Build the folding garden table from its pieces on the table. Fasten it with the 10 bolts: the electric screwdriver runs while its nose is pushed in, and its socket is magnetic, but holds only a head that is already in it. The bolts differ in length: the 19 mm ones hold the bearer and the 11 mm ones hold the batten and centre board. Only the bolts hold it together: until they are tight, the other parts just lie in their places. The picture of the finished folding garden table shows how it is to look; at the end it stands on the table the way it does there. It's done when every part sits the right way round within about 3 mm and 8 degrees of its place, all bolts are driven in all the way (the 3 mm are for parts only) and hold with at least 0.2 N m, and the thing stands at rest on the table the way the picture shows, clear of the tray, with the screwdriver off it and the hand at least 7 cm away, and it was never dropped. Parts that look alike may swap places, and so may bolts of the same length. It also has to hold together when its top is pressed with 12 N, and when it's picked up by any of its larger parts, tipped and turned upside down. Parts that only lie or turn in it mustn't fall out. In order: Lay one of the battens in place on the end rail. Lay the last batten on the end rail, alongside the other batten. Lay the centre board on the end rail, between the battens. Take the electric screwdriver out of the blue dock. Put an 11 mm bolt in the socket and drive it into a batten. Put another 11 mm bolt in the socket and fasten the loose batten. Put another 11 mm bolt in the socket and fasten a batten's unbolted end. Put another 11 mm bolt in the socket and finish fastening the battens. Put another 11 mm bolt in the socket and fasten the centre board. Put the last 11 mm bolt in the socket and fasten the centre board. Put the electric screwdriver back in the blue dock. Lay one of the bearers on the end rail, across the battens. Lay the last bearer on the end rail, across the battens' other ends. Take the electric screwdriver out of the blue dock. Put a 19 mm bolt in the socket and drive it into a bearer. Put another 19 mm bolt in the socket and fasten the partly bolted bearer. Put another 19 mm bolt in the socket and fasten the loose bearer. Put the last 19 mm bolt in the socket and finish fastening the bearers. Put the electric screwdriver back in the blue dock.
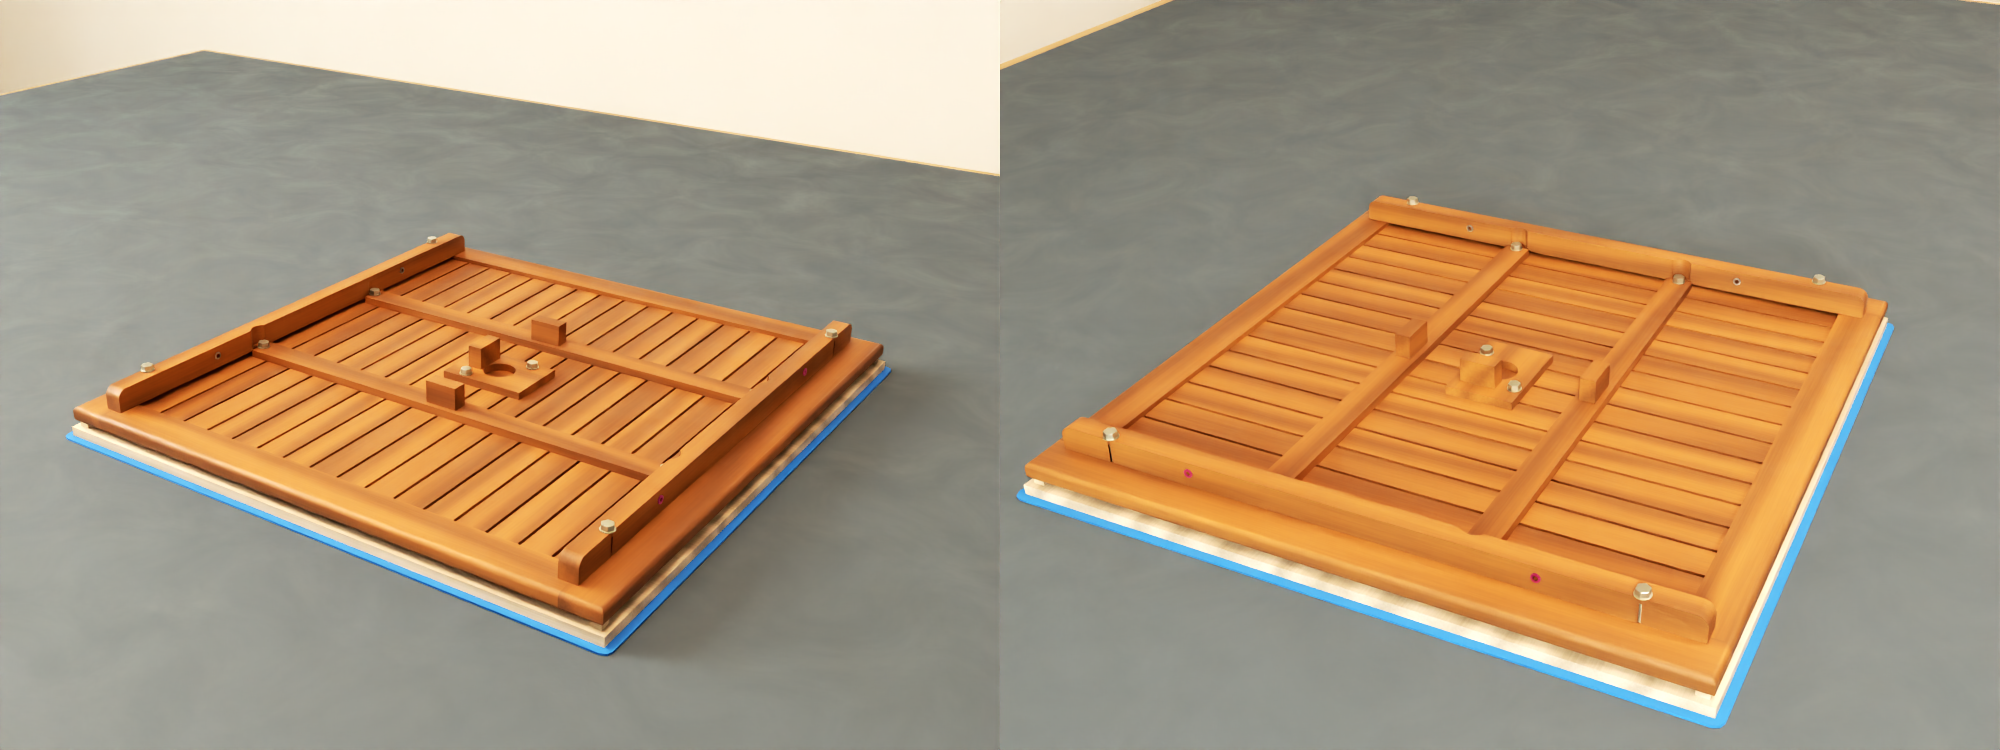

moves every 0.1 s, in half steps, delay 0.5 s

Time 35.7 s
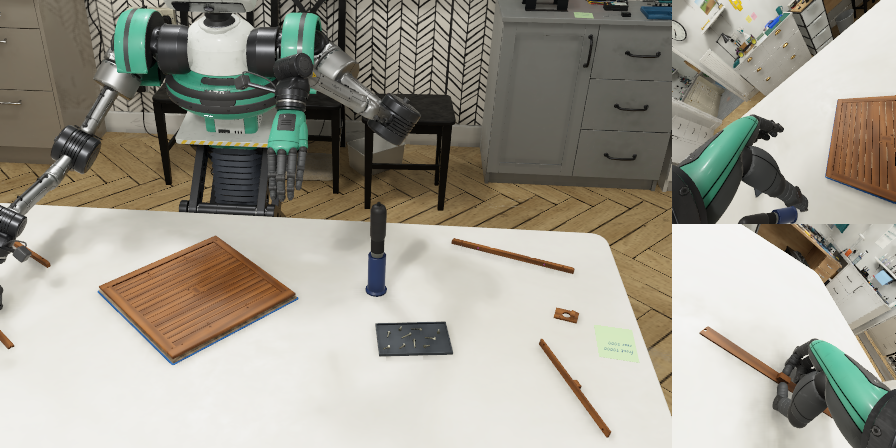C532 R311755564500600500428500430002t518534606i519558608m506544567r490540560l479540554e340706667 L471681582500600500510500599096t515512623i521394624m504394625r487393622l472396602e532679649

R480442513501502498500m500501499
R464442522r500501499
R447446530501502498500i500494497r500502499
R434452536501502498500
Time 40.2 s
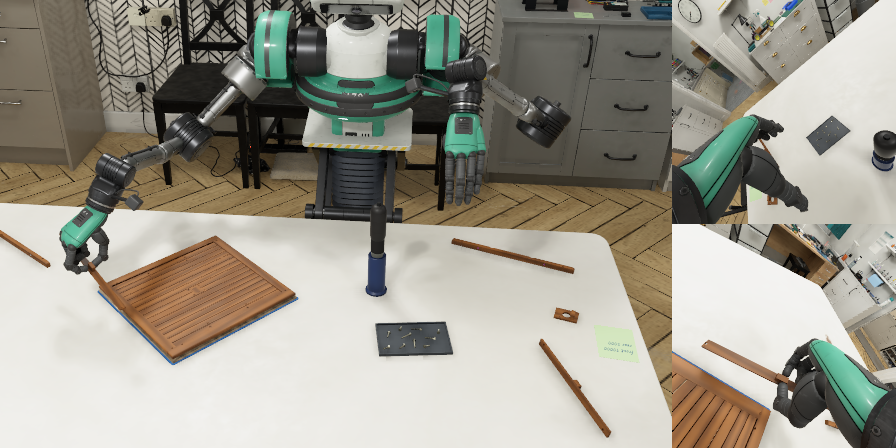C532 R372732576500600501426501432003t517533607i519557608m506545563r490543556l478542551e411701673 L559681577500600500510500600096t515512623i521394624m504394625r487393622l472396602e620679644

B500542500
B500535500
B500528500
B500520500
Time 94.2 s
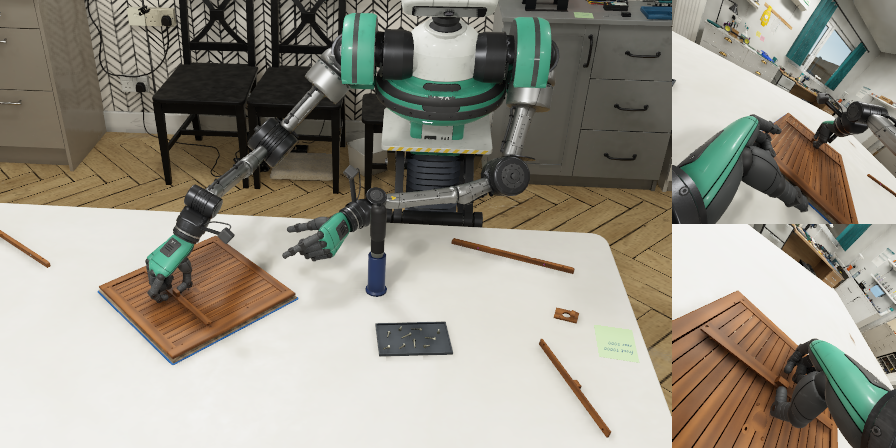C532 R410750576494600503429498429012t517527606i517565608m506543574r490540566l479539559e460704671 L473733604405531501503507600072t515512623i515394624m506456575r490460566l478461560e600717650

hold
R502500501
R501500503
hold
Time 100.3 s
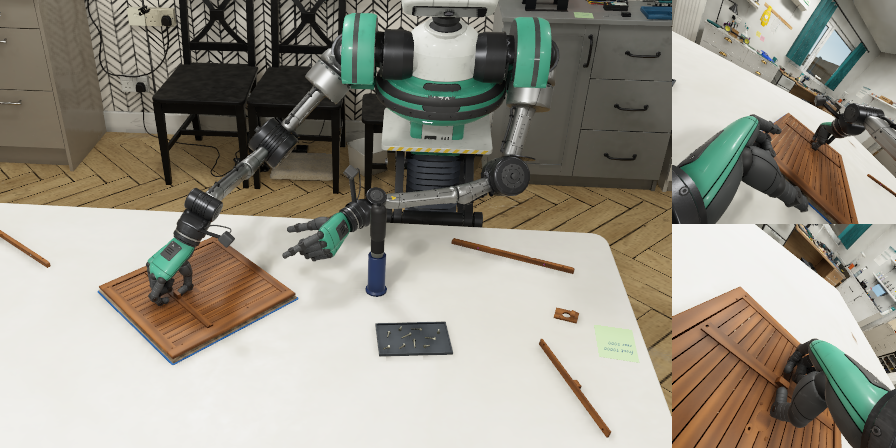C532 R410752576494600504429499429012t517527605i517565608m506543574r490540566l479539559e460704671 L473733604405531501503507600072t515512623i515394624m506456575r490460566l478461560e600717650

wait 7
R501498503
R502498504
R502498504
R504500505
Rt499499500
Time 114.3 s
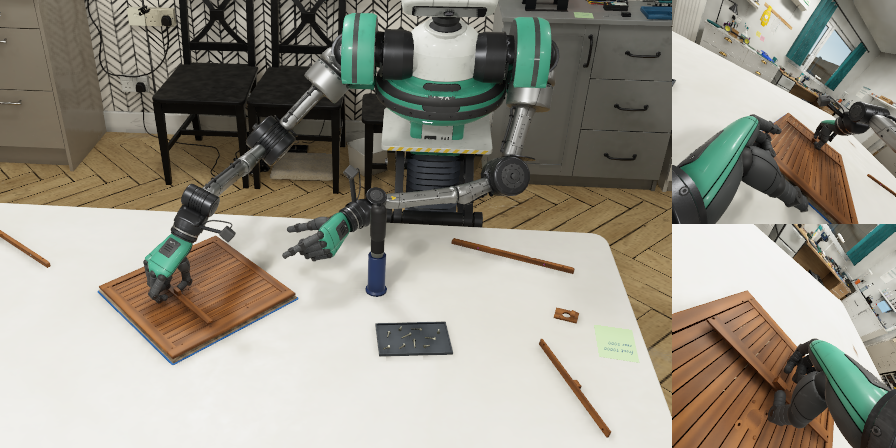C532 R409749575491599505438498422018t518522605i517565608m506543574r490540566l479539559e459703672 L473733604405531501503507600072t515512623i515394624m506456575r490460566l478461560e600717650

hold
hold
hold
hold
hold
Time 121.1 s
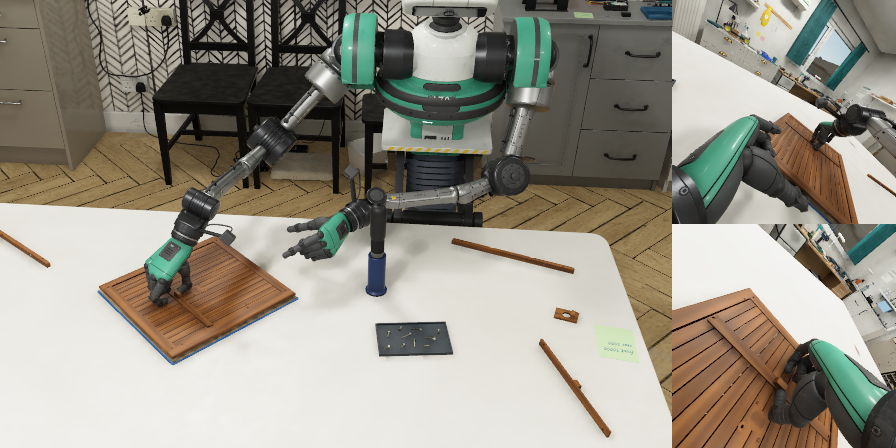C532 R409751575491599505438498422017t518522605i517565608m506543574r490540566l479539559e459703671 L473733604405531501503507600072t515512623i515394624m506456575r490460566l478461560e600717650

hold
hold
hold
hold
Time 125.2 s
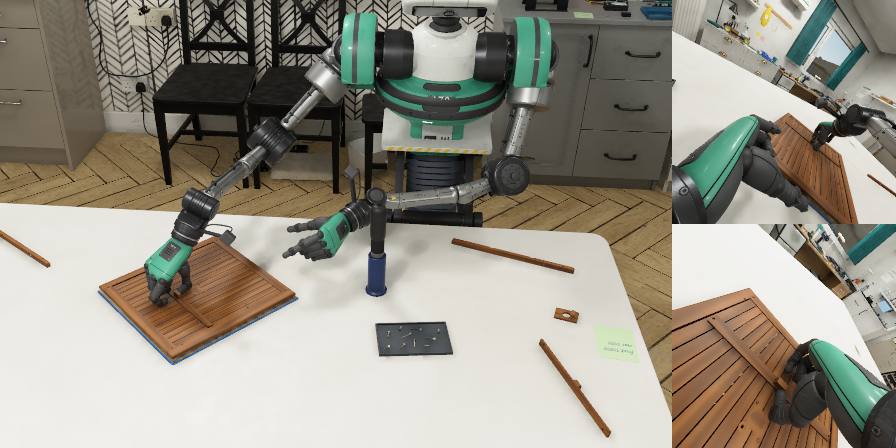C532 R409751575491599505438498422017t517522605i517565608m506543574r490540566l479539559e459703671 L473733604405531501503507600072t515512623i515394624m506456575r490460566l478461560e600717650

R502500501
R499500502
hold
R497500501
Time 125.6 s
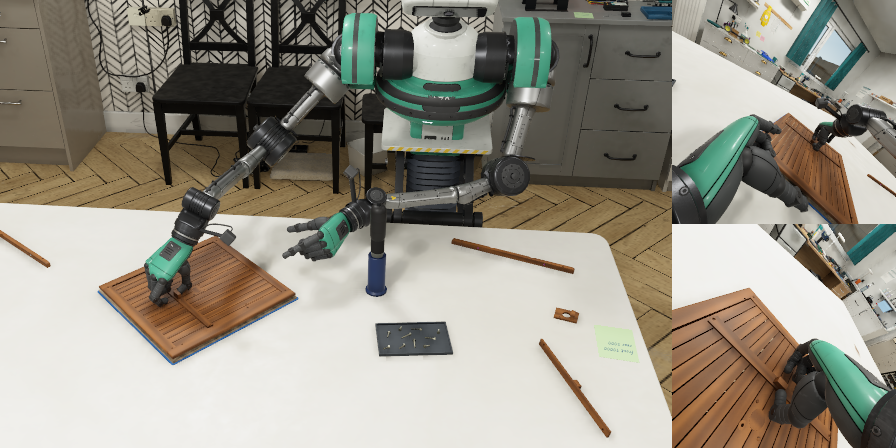C532 R409751575491599505438498422016t517523605i517565608m506543574r490540566l479539559e459703672 L473733604405531501503507600072t515512623i515394624m506456575r490460566l478461560e600717650

hold
R498500499t499500500
R501502498
hold
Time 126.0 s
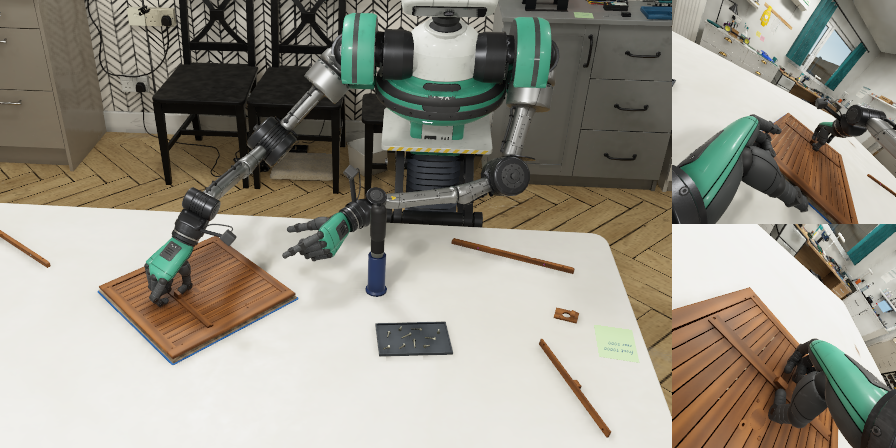C532 R409752575491599505438498422016t518523605i517565608m506543574r490540566l479539559e459704672 L473733604405531501503507600072t515512623i515394624m506456575r490460566l478461560e600717650

R503500499
R502500501
R501500503
R499502502
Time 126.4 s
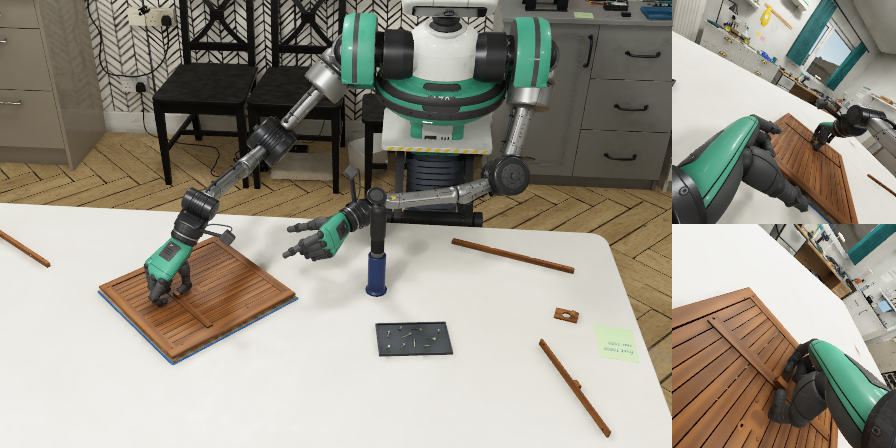C532 R409752575491599505438498422016t518523605i517565608m506543574r490540566l479539559e459703671 L473733604405531501503507600072t515512623i515394624m506456575r490460566l478461560e600717650

hold
hold
hold
hold
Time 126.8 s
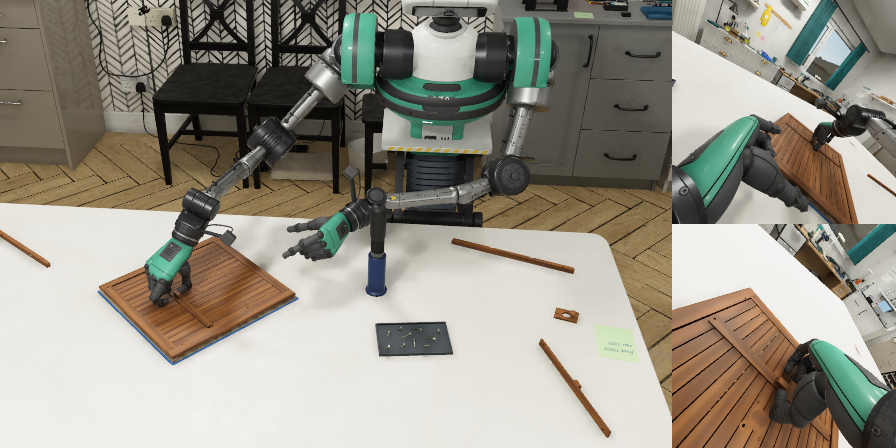C532 R409752575491599505438498422016t517524605i517565608m506543574r490540566l479539559e459703671 L473733604405531501503507600072t515512623i515394624m506456575r490460566l478461560e600717650

hold
hold
hold
hold
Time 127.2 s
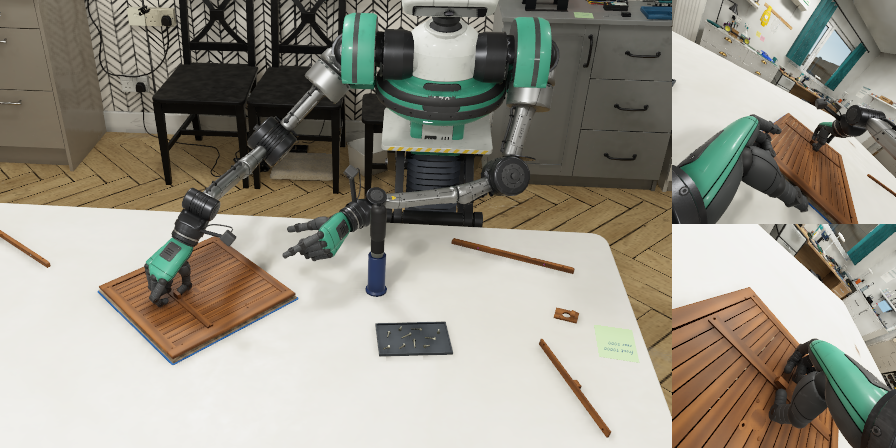C532 R409752575491599505438498422016t517524605i517565608m506543574r490540566l479539559e459703671 L473733604405531501503507600072t515512623i515394624m506456575r490460566l478461560e600717650

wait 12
Rt501500500
hold
hold
hold
hold
Rt500500501
hold
hold
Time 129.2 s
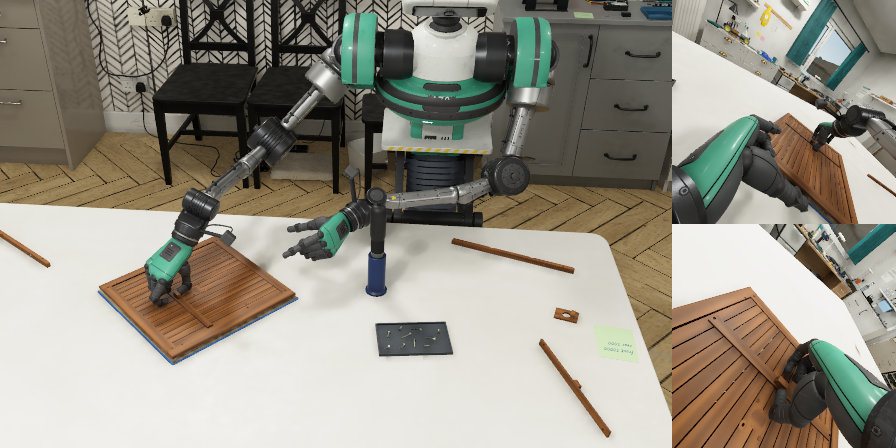C532 R409752575491599505438498422015t518524605i517565608m506543574r490540566l479539559e459704671 L473733604405531501503507600072t515512623i515394624m506456575r490460566l478461560e600717650

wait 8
R500504500
hold
R500506500
R498508499
hold
Rt500501501
R500506500t500503500
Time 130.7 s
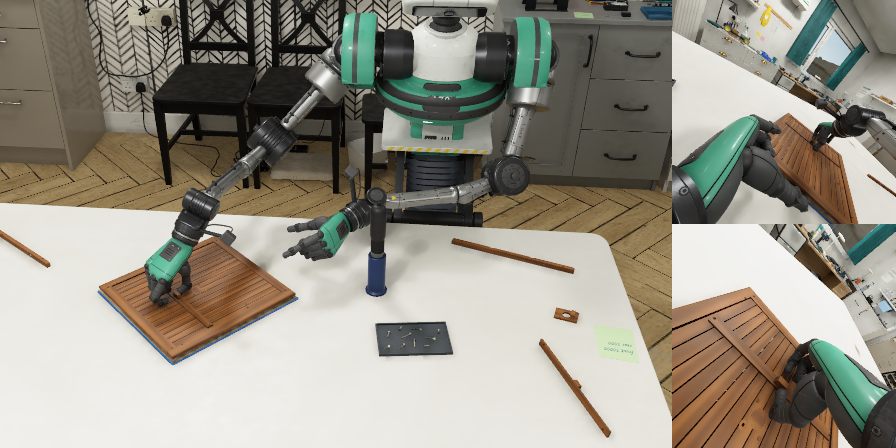C532 R409752575491599505438498422015t518524605i517565608m506543574r490540566l479539559e459704672 L473732604405531501503507600072t515512623i515394624m506456575r490460566l478461560e600717650

R499508502
Rt500503500
R498508503t500503501
R498508503t500503500
R497508505t500501502
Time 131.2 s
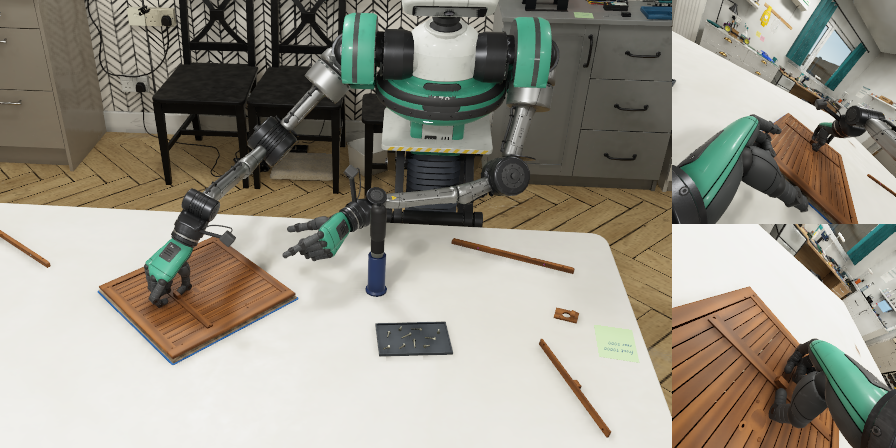C532 R409752575491599505438498422014t518525605i518565607m506543574r490540566l479539560e459703671 L473732604405531501503507600072t515512623i515394624m506456575r490460566l478461560e600717650

R496508507t500501501
R495508508t500500502
R495508508t499499502
R495508508
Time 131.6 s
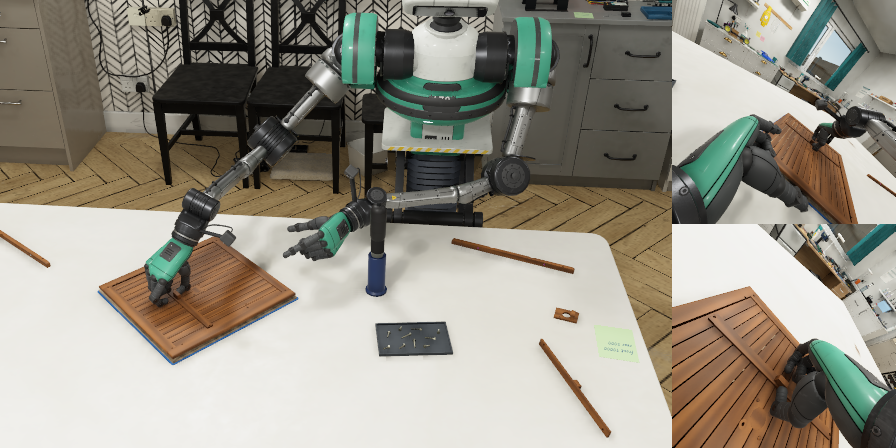C532 R409752576491599504438497422011t518528605i518565607m506543574r490540566l479539560e459704672 L473732604405531501503507600072t515512623i515394624m506456575r490460566l478461560e600717650

R495510508t499497503i500501501
R495510508t498497503
R495508508t498496503
R493510510t497496503
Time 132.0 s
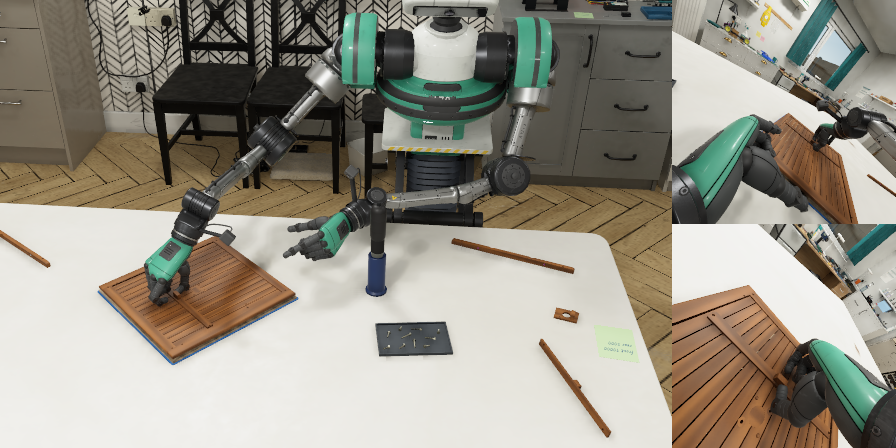C532 R409752576491599504438497422008t518531605i518565607m506543574r490540566l479539560e459704672 L473732604405531501503507600072t515512623i515394624m506456575r490460566l478461560e600717650

Rt497495503
R495510508
R495510508t496494504
Rt495493504
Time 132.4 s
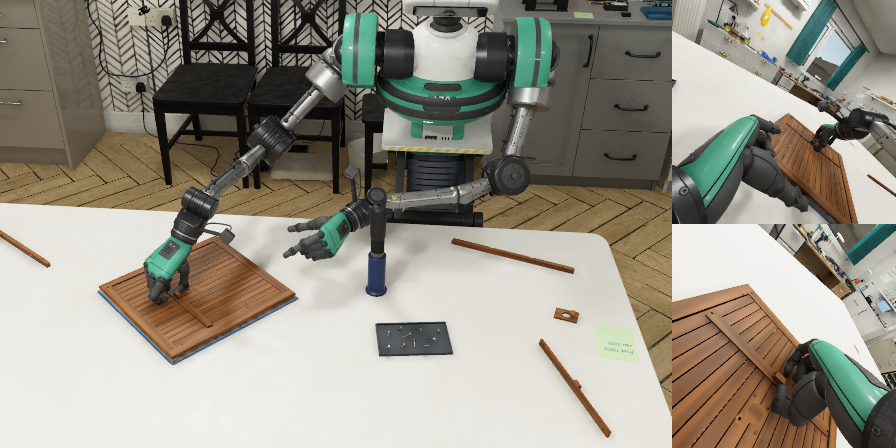C532 R408752577491599504438497422008t519531605i518565608m506543574r490540566l479539560e459704673 L473732604405531501503507600072t515512623i515394624m506456575r490460566l478461560e600717650

hold
hold
Rt494492503e514514497
Rt494492503
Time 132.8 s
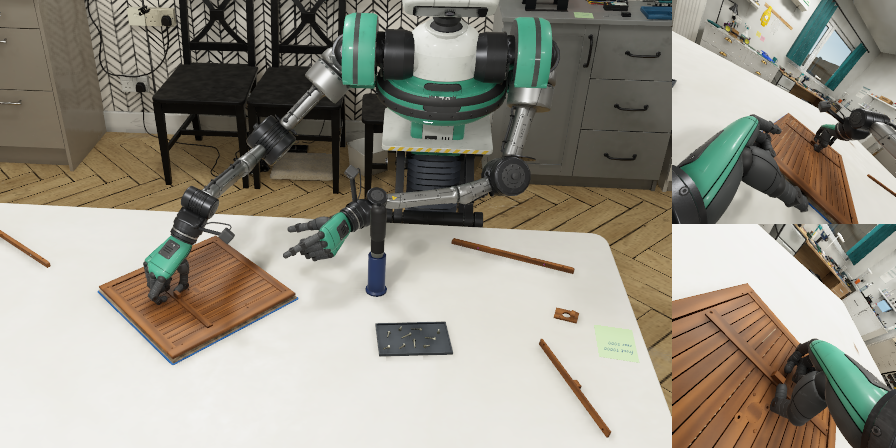C532 R408752577491599504438498422008t519531606i518565608m506543574r490540566l479539560e458704674 L473732604405531501503507600072t515512623i515394624m506456575r490460566l478461560e600717650

Rt494492503
Rt494492503
Rt494492503
hold
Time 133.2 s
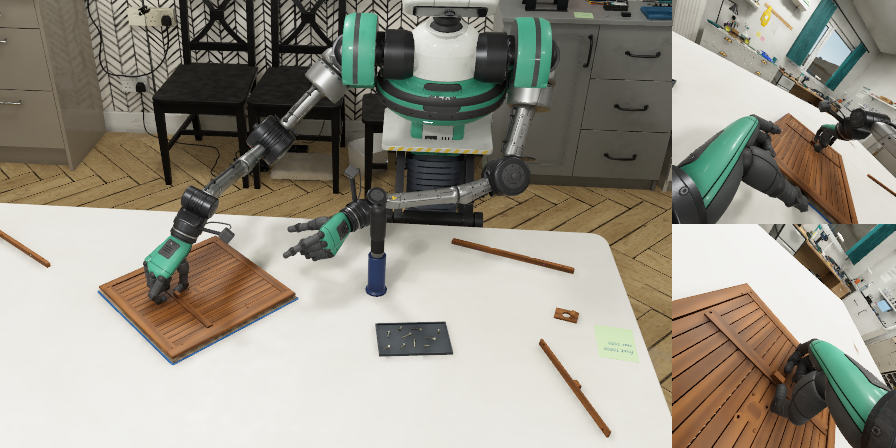C532 R408752578491599504438498422009t519531606i518566608m506543574r490540566l479539560e458704674 L473732604405531501503507600072t515512623i515394624m506456575r490460566l478461560e600717650

hold
Rt494492502
hold
Rt494492501i500499500
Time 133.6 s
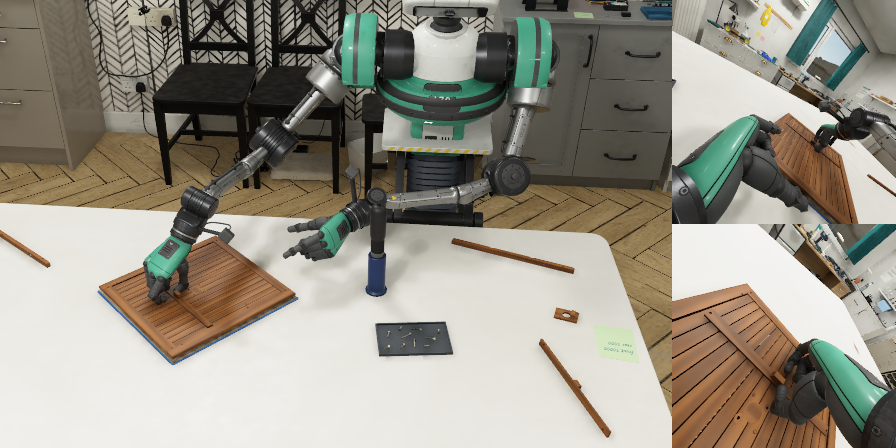C532 R408752577491599504438498422010t518530606i518566608m506543574r490540566l479539560e460705673 L473732604405531501503507600072t515512623i515394624m506456575r490460566l478461560e600717650

Rt494493501
Rt494493500
hold
hold
Rt496495501
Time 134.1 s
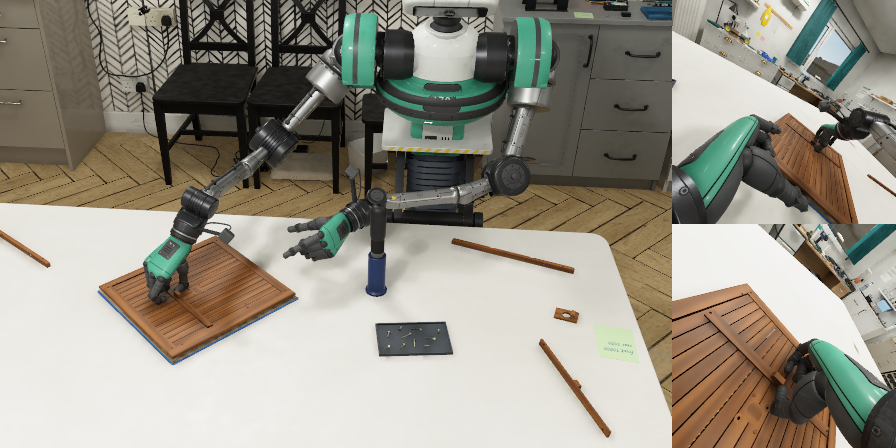C532 R408752577491599504437497422010t518529606i518565608m506543574r490540566l479539560e460705673 L473733604405531501503507600072t515512623i515394624m506456575r490460566l478461560e600717650

Rt497496501
Ri499501501
Rt498496501
hold
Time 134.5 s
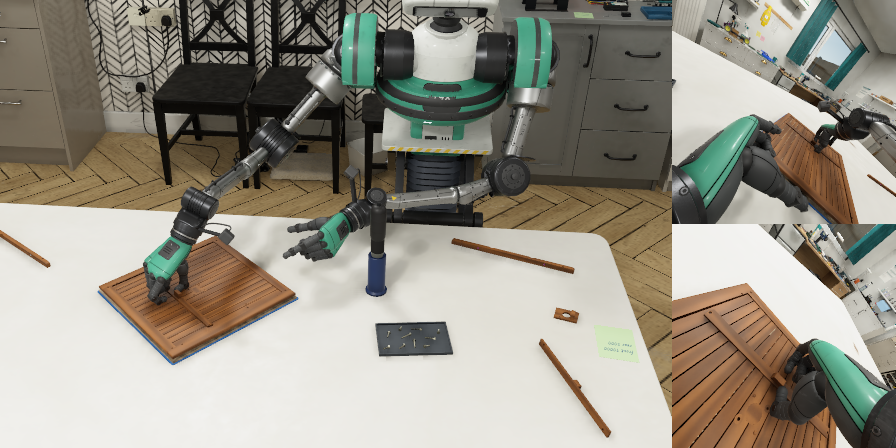C532 R408752577490599504437497422011t518527605i518565607m506543574r490540566l479539560e460705673 L473733603405531501503507600072t515512623i515394624m506456575r490460566l478461560e600717650

Rt499496501
Ri499502501
Rt500496501
hold
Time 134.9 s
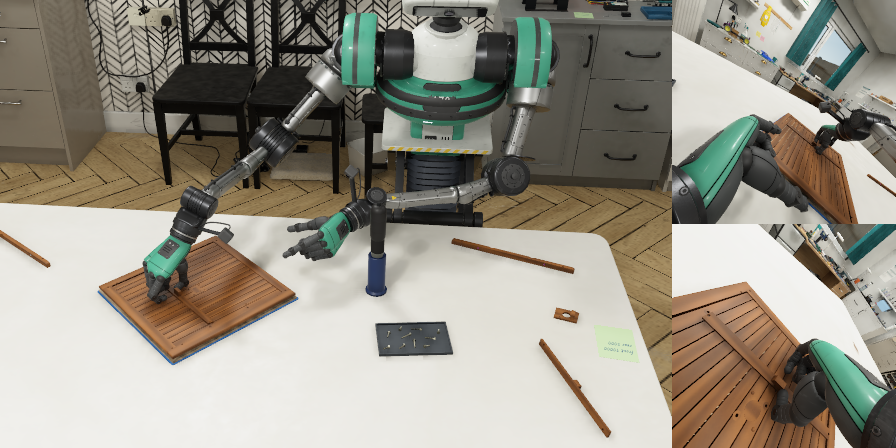C532 R408752578491599504438497422014t515524605i518564607m506543574r490540566l479539560e460705673 L473732604405531501503507600072t515512623i515394624m506456575r490460566l478461560e600717650

Rt500496501
Rt500496501
Rt501496501
Ri499502501
Ri499502502
Rt501496501
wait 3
Rt501496501
hold
hold
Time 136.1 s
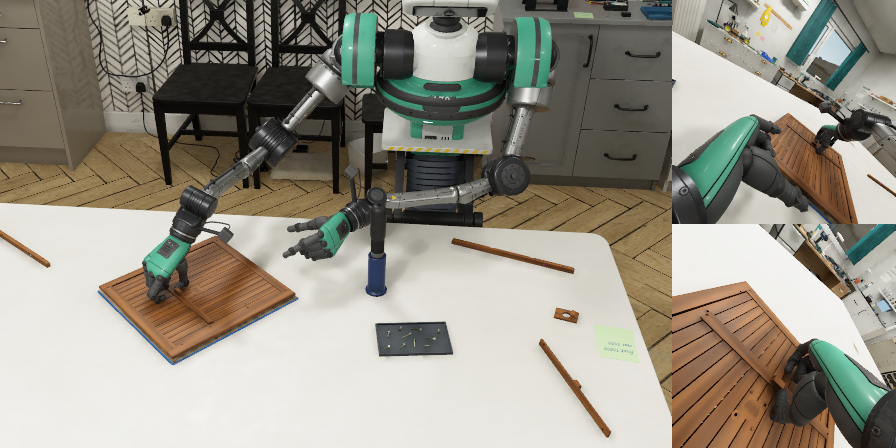C532 R407752578491599504438497422016t516524605i517565608m506543574r490540566l479539560e460705673 L473732604405531501503507600072t515512623i515394624m506456575r490460566l478461560e600717650

Rt502497501
hold
hold
hold
Rt502497501
hold
hold
Rt503497501
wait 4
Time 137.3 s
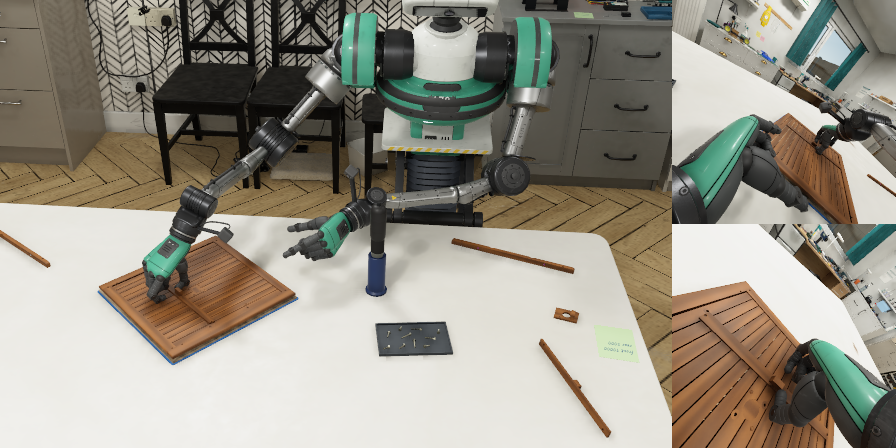C532 R407752578490599504438497422016t517523605i517565608m506543574r490540566l479539560e460705674 L473732604405531501503507600072t515512623i515394624m506456575r490460566l478461560e600717650

hold
hold
Ri500501501
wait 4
Ri499501500
hold
Rt501497501
hold
hold
hold
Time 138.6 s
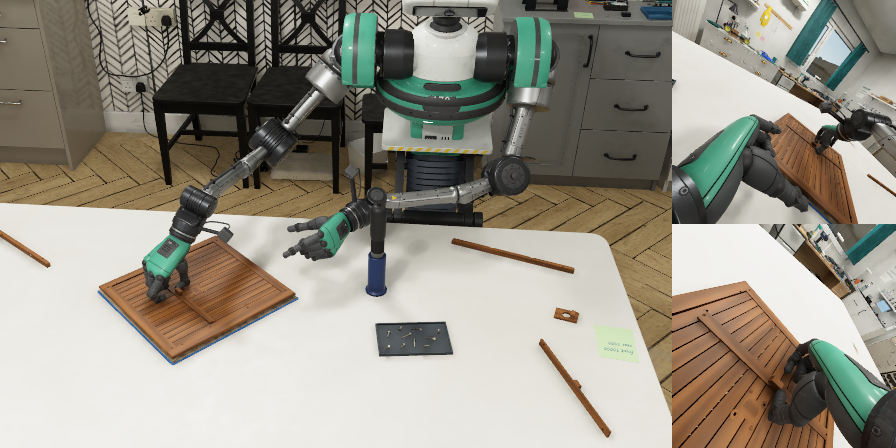C532 R407752578490599504438497422017t518522605i518565608m506543574r490540566l479539560e460705673 L473732604405531501503507600072t515512623i515394624m506456575r490460566l478461560e600717650

hold
hold
hold
Ri499500500
hold
Ri500499500
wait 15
R502508501
hold
R502506501
R500504500
R500502500
R500500500
R502500501
R502498501t500498501
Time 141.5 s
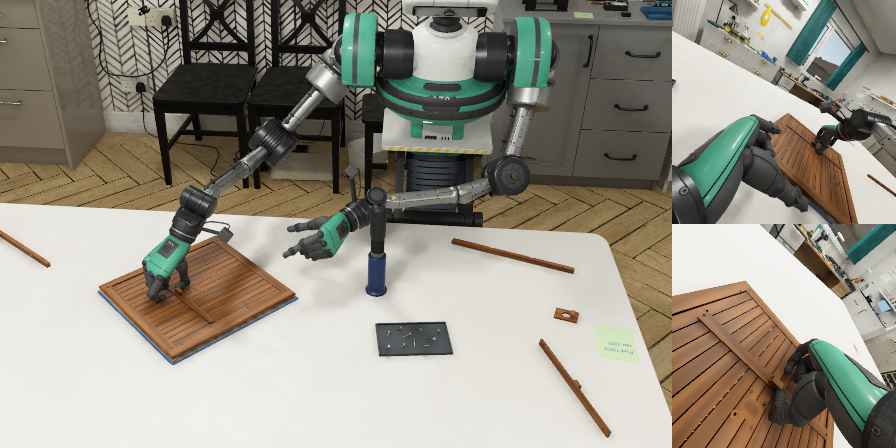C532 R407752578491599505438498422017t518522605i517565608m506543574r490540566l479539560e460705673 L473732604405531501503507600072t515512623i515394624m506456575r490460566l478461560e600717650

R502496501
R500496500t500498501
hold
Rt500501500
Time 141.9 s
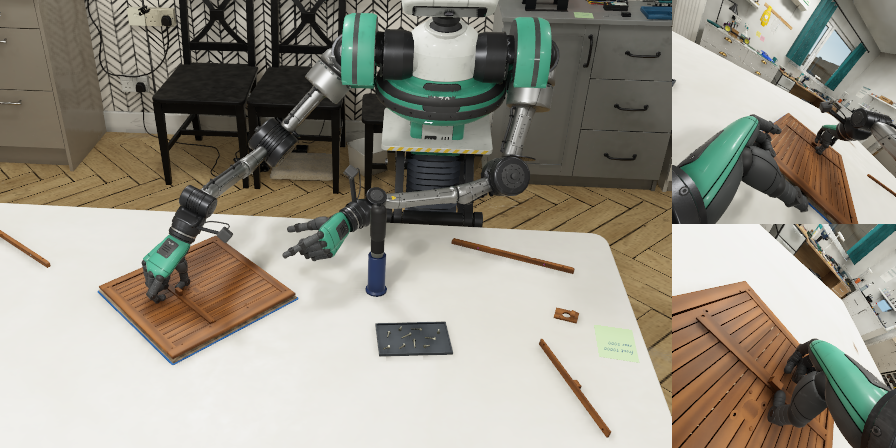C532 R407752578491599505438498422018t518521606i517565608m506543574r490540566l479539560e460705673 L473733604405531501503507600072t515512623i515394624m506456575r490460566l478461560e600717650

Rt500498501
Rt500501499
Rt500499500
Rt499499500
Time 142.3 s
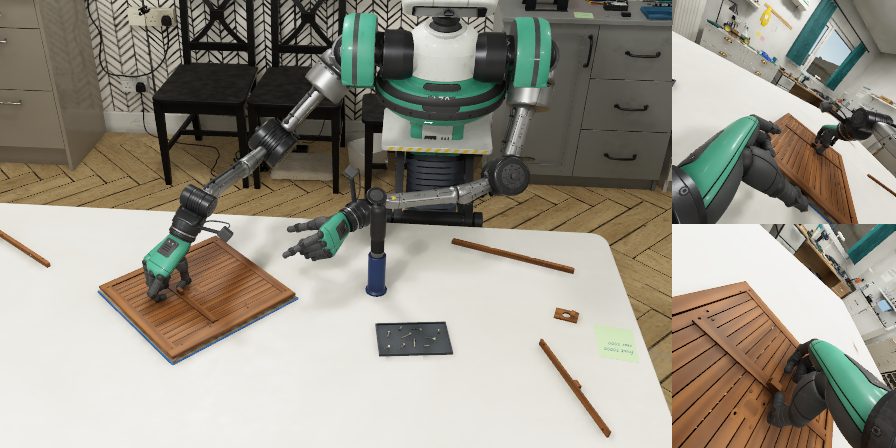C532 R407751578491599505438498422020t518519607i517565608m506543574r490540566l479539560e460705674 L473732604405531501503507600072t515512623i515394624m506456575r490460566l478461560e600717650

Rt500501500
Rt499499501
Rt500501499
Rt499499500
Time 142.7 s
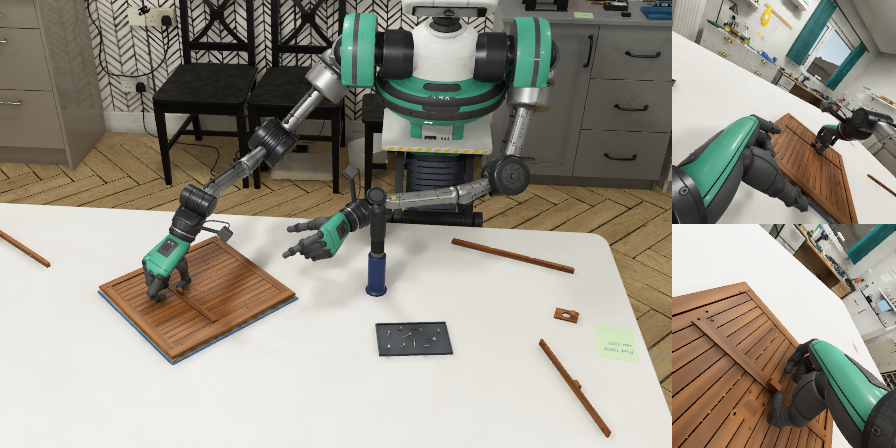C532 R407751578491599505438498422020t518519607i517565608m506543574r490540566l479539560e460705674 L473733604405531501503507600072t515512623i515394624m506456575r490460566l478461560e600717650

hold
Rt499501500
Rt499499501
Rt499501499
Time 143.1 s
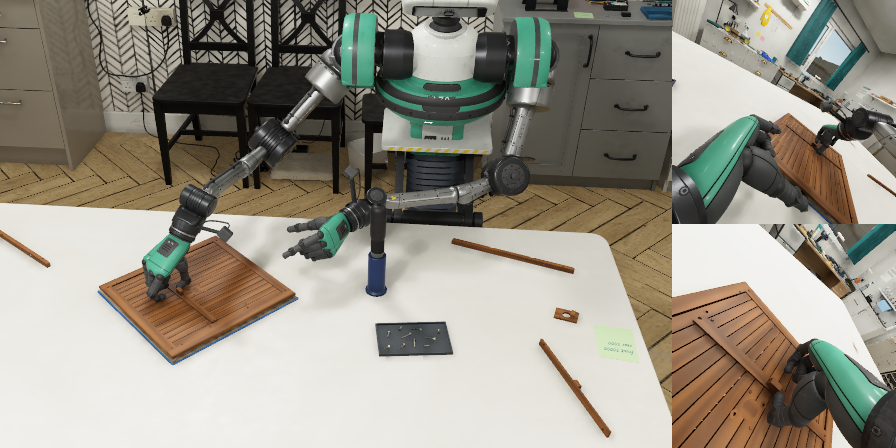C532 R407751578491599505438498422020t518519607i517565608m506543574r490540566l479539560e460705674 L473733604405531501503507600072t515512623i515394624m506456575r490460566l478461560e600717650

Rt499499500
hold
Rt499501500
Rt499499501
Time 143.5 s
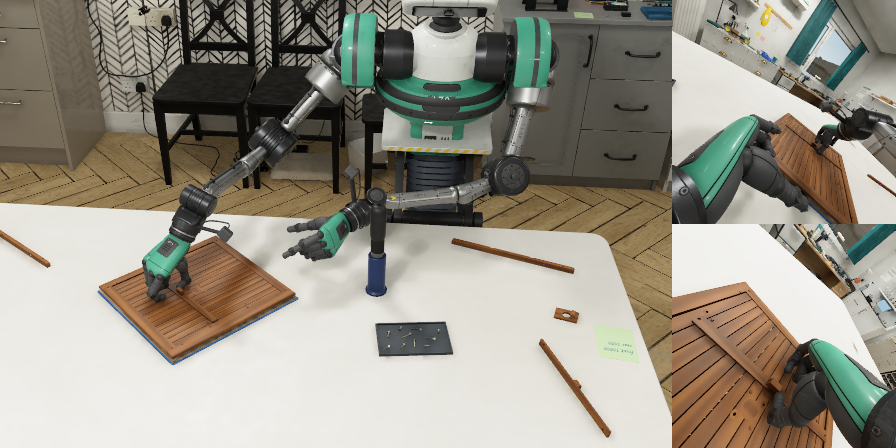C532 R407751578491599505438498422020t518519607i517565608m506543574r490540566l479539560e460705674 L473733604405531501503507600072t515512623i515394624m506456575r490460566l478461560e600717650

Rt499501499
Rt499499500
Rt499501499
hold
